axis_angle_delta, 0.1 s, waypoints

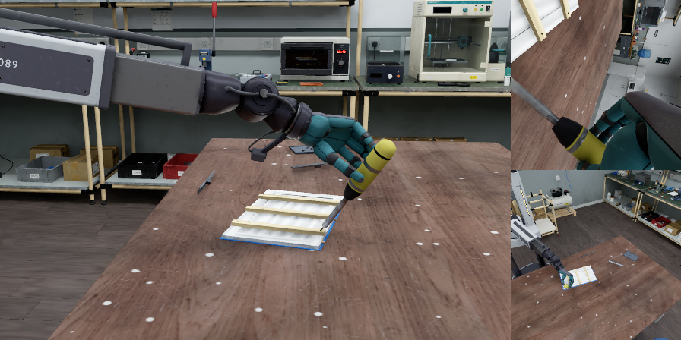R 800 195 903, 70 -44 -57, 52 85 -3, 28, tips 15 23 122, 21 66 123, 4 66 123, -12 66 119, -27 61 108. Base. Camera 695 -774 1165, -9 96 -26, 100 9 0

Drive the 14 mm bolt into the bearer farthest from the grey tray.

position: -4.3 2.6 2.0; rotation: -0.56 -0.83 0.00 21.2; gripper: 1.3; thumb: 0.0 2.5 -0.8; index: -0.1 -1.4 -0.3; middle: 0.0 -0.7 -0.2; ring: 0.1 -0.4 -0.1; little: 0.0 0.1 0.0
base: 0.0 0.0 0.0
